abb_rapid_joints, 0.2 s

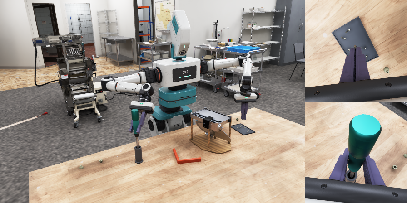R joints 108 87 -107 123 -139 86 87, 472 -540 201, 50 -58 -64, -76 -65 0, 30. L joints 107 43 -116 95 -78 75 20, 490 237 93, 0 0 -100, -47 -88 0, 2. Torso joints 300. Base. Camera 1533 -942 768, -85 41 -34, 45 89 -5
T_ROB_R: MoveAbsJ [107.7,86.8,-107.5,122.6,-138.7,85.8,87.0], vmax, fine, tool0;
T_ROB_R: g_MoveTo 30.5;
T_ROB_L: MoveAbsJ [107.3,42.7,-116.5,95.1,-78.2,75.0,19.7], vmax, fine, tool0;
T_ROB_L: g_MoveTo 1.6;
Set_torso [299.5];
Set_base [0.0,0.0,0.0];

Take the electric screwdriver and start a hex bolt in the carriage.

T_ROB_R: MoveAbsJ [107.8,86.8,-107.4,122.7,-138.5,86.0,86.9], vmax, fine, tool0;
T_ROB_R: g_MoveTo 0.0;
T_ROB_L: MoveAbsJ [107.3,42.9,-116.5,95.3,-78.3,75.0,19.7], vmax, fine, tool0;
T_ROB_L: g_MoveTo 0.1;
Set_base [-0.2,0.0,0.0];
